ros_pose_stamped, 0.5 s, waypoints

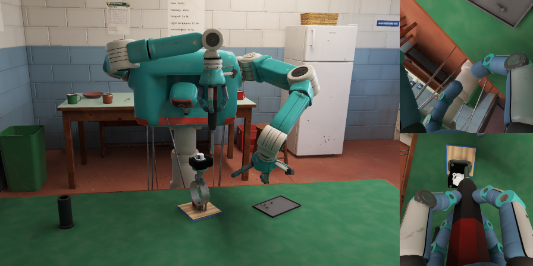R 410 70 358, 1 2 -100, 97 -25 0, 21, tips 0 -17 123, 18 0 122, 0 18 123, -16 0 123. L 395 243 127, -65 4 -76, 76 11 -64, 19, tips 0 16 111, 96 0 109, 0 -16 111, -96 0 108. Base. Camera 1522 -62 587, -96 8 -27, 8 100 1
right_pose: {position: {x: 0.4101, y: 0.0701, z: 0.3578}, orientation: {x: -0.791, y: -0.612, z: -0.007, w: 0.005}}
right_gripper: {position: 0.0209}
right_thumb: {thumb_x: 0.0000, thumb_y: -0.0168, thumb_z: 0.1227}
right_index: {index_x: 0.0181, index_y: 0.0000, index_z: 0.1225}
right_middle: {middle_x: 0.0000, middle_y: 0.0175, middle_z: 0.1226}
right_ring: {ring_x: -0.0164, ring_y: 0.0000, ring_z: 0.1228}
left_pose: {position: {x: 0.3954, y: 0.2433, z: 0.1270}, orientation: {x: -0.629, y: -0.695, z: 0.217, w: 0.272}}
left_gripper: {position: 0.0187}
left_thumb: {thumb_x: 0.0000, thumb_y: 0.0162, thumb_z: 0.1112}
left_index: {index_x: 0.0959, index_y: 0.0000, index_z: 0.1089}
left_middle: {middle_x: 0.0000, middle_y: -0.0159, middle_z: 0.1112}
left_ring: {ring_x: -0.0962, ring_y: 0.0000, ring_z: 0.1084}
base: {forward: 0.0000, left: 0.0000, turn_left: 0.000}

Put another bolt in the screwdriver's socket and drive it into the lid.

right_pose: {position: {x: 0.4102, y: 0.0700, z: 0.3591}, orientation: {x: -0.791, y: -0.612, z: -0.007, w: 0.005}}
right_gripper: {position: 0.0062}
right_thumb: {thumb_x: -0.0010, thumb_y: 0.0041, thumb_z: 0.1097}
right_index: {index_x: -0.0119, index_y: -0.0040, index_z: 0.1025}
right_middle: {middle_x: -0.0030, middle_y: -0.0124, middle_z: 0.1026}
right_ring: {ring_x: 0.0141, ring_y: -0.0040, ring_z: 0.1018}
left_pose: {position: {x: 0.4005, y: 0.2513, z: 0.0975}, orientation: {x: -0.831, y: -0.499, z: 0.156, w: 0.193}}
left_gripper: {position: 0.0188}
left_thumb: {thumb_x: 0.0000, thumb_y: 0.0163, thumb_z: 0.1113}
left_index: {index_x: 0.0959, index_y: 0.0000, index_z: 0.1091}
left_middle: {middle_x: 0.0000, middle_y: -0.0160, middle_z: 0.1111}
left_ring: {ring_x: -0.0963, ring_y: 0.0000, ring_z: 0.1083}
base: {forward: 0.0001, left: 0.0000, turn_left: 0.000}
